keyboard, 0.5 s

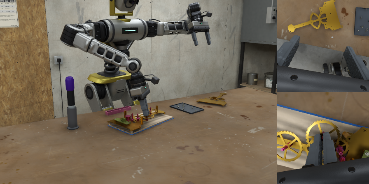R 31 396 1160, 25 97 -7, -30 1 -95, 4. L 360 144 1623, 20 91 -37, -88 0 -48, 83. Base. Camera 450, 0 25 97, 100 1 0

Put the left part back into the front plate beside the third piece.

R> a1 r1 z15
